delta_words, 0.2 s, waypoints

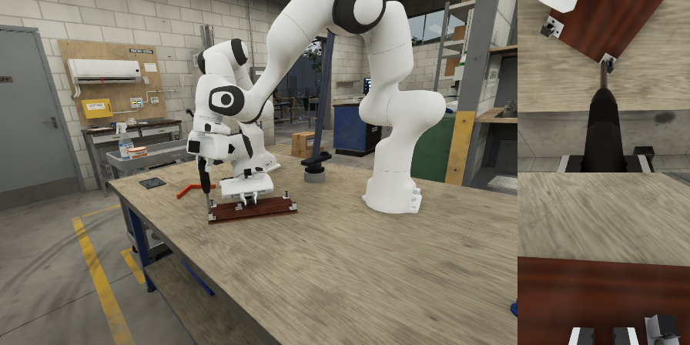R -58 377 840, 17 55 -82, -98 0 -21, 14. L -192 210 763, -18 97 -18, 67 -2 -75, 28. Camera 1168, -2 30 95, 100 7 0

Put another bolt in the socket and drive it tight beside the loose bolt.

R down 4 away 1 tipaway 0 L right 1 down 2 away 1 tipaway 0 close 28
